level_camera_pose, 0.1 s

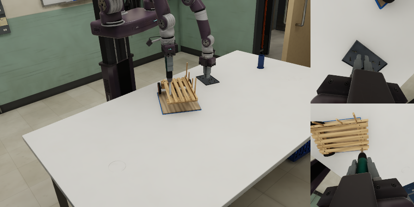R 27 533 1378, 0 100 0, 19 0 -98, 31. L 270 749 1741, -2 100 -1, -72 -1 69, 10. Base. Camera 794, -4 47 88, 100 8 0
R507633594500600500519500402031 L567687685498600499428499569010 B500500500

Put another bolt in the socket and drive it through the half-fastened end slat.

R507633594500600500519500402021 L568689686500600500433500574010
